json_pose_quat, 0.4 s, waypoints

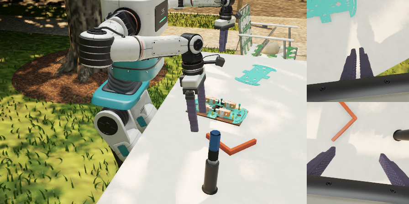R 359 -328 141, 16 -2 -99, -7 -100 1, 118. L 380 431 149, 0 0 -100, -49 -87 0, 9. Base. Camera 451 -1186 658, -25 85 -47, 96 27 -1
{"right": {"position": [0.359, -0.328, 0.141], "rotation": [0.006, 0.996, -0.035, 0.080], "gripper": 0.118}, "left": {"position": [0.380, 0.431, 0.149], "rotation": [0.002, 0.968, -0.253, -0.001], "gripper": 0.009}, "base": [0.000, 0.000, 0.000]}

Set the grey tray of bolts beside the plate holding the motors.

{"right": {"position": [0.352, -0.411, 0.138], "rotation": [0.010, 0.996, -0.037, 0.082]}, "left": {"position": [0.379, 0.431, 0.149], "rotation": [0.000, 0.968, -0.250, -0.001]}}
